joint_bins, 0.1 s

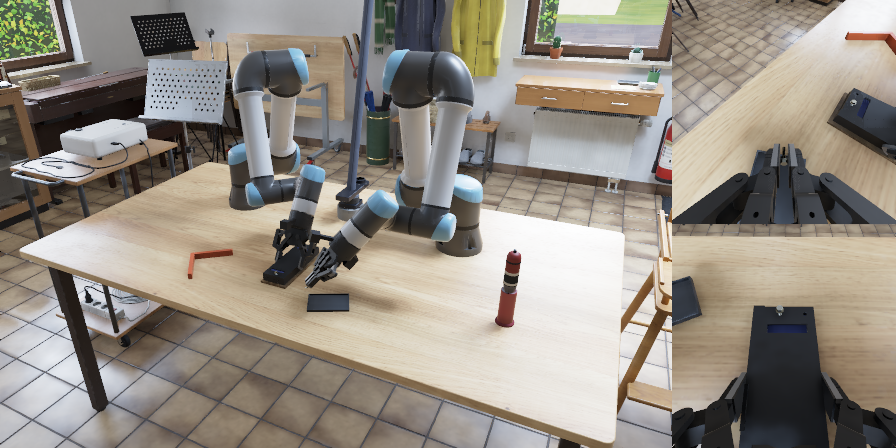R joints 46 28 126 181 114 -140, 424 1 31, 58 0 -82, 0 -100 0, 72. L joints 0 19 137 184 56 135, 543 154 78, 39 -56 -73, -81 -59 2, 8. Camera 1565 768 819, -79 -42 -44, -46 89 -2

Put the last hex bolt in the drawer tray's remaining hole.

128 128 128 128 128 128 180 138 128 114 107 142 133 21
